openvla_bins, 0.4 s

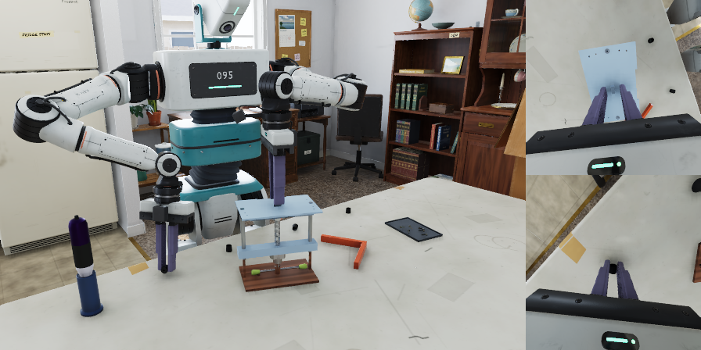R -244 230 1021, -3 99 10, 97 6 -25, 16. L 34 51 956, 2 96 29, -20 -28 94, 30. Base. Camera 542, -2 -96 -29

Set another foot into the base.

150 78 115 181 143 104 1 140 101 170 131 84 114 59 128 128 128
